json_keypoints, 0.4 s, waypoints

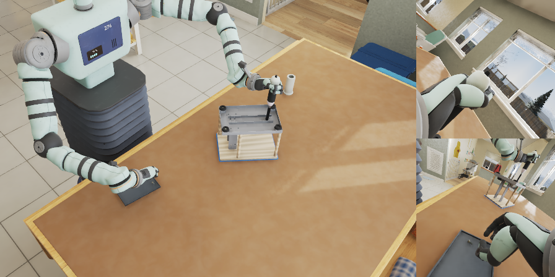R 451 -159 796, -32 24 -92, 37 92 11, 3, tips 14 28 91, 15 51 92, 6 37 62. L 712 250 1083, 76 -64 12, -64 -77 -4, 0, tips 31 -54 86, 16 -29 62, 5 -28 60. Base. Camera 1162 -675 1892, -44 54 -72, 77 64 1
{"right": {"points": [489.1, -187.3, 906.4, 446.8, -169.4, 794.9, 455.5, -147.9, 797.5], "thumb": [14.5, 28.0, 90.7], "index": [15.0, 50.8, 91.5], "middle": [5.5, 37.0, 62.1]}, "left": {"points": [621.1, 326.4, 1068.5, 706.0, 242.2, 1082.6, 718.8, 257.6, 1083.4], "thumb": [30.7, -54.1, 85.9], "index": [16.4, -29.2, 61.9], "middle": [4.8, -27.7, 60.3]}, "base": [0.0, 0.0, 0.000]}

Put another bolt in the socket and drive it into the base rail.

{"right": {"points": [488.9, -187.3, 906.5, 446.5, -169.5, 795.0, 455.3, -147.9, 797.6], "thumb": [14.5, 28.2, 90.8], "index": [14.9, 50.7, 91.5], "middle": [5.5, 37.1, 62.2]}, "left": {"points": [618.1, 325.2, 1069.9, 703.0, 240.8, 1083.5, 715.8, 256.2, 1084.4], "thumb": [28.3, -63.4, 79.8], "index": [18.2, -37.8, 41.2], "middle": [4.7, -39.6, 47.3]}, "base": [-0.1, -0.6, 0.000]}
